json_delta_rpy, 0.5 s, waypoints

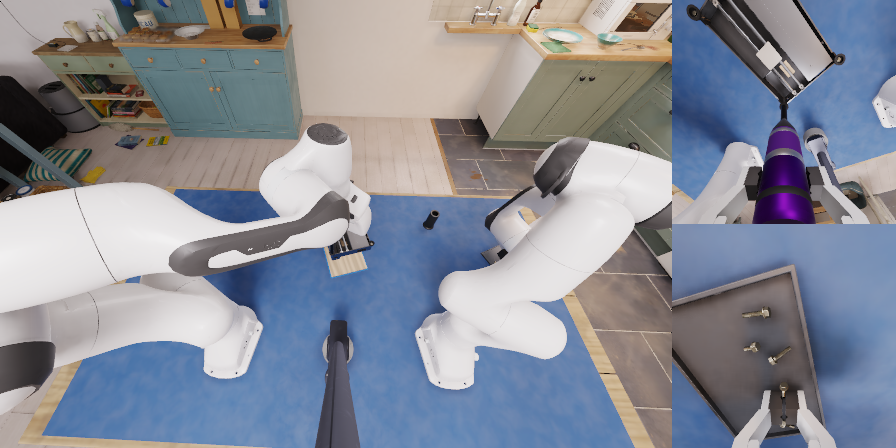R 347 -664 16, 0 0 -100, -99 -17 0, 3. L 260 29 372, 1 0 -100, -42 -91 0, 37. Camera -89 3 901, 55 2 -83, 4 -100 0

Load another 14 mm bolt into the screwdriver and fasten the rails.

{"right": {"position": {"x": 0.0, "y": 1.4, "z": 15.2}, "rotation": {"roll": 0.8, "pitch": -0.5, "yaw": 1.5}, "grip": 0.08}, "left": {"position": {"x": -0.1, "y": 0.1, "z": -3.0}, "rotation": {"roll": -0.7, "pitch": 0.1, "yaw": 0.0}, "grip": 0.00}}
